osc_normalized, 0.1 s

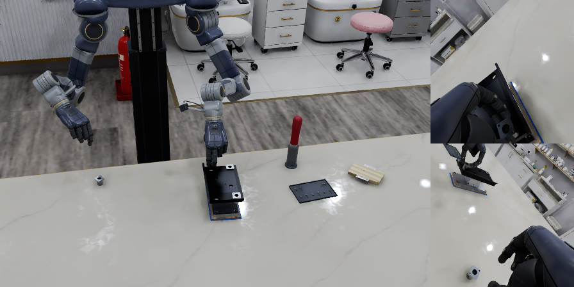R 423 -270 163, 14 12 -98, 75 63 18, 17, tips 16 25 124, 16 69 126, 6 44 74, -10 40 66, -22 39 59. L 555 155 120, 0 0 -100, -100 9 0, 21, tips 15 -28 124, 24 -64 125, 6 -65 125, -10 -43 56, -22 -42 51. Base. Camera 1909 -132 1149, -80 18 -57, 20 98 2

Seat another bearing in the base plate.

[0.000, 0.000, 0.000, 0.000, 0.000, 0.000, 0.65, 0.000, 0.000, 0.000, 0.000, 0.000, 0.000, 0.000, 0.000, 0.000, 0.000, 0.000, 0.000, 0.000, 0.000, 0.000, 0.000, 0.000, 0.000, 0.000, 0.000, 0.000, 0.86, 0.000, 0.000, 0.000, 0.000, 0.000, 0.000, 0.000, 0.000, 0.000, 0.000, 0.000, 0.000, 0.000, 0.000, 0.000, 0.000, 0.000, 0.000]
